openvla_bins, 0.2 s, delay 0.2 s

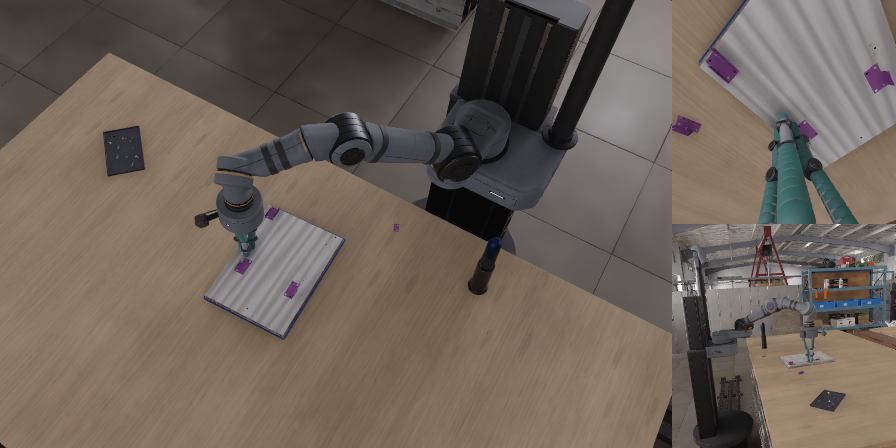R -213 54 1672, -3 53 85, 88 41 -23, 13. Base. Camera 1475, 2 -54 -84

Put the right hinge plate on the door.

128 122 119 128 128 128 25 128 128 128
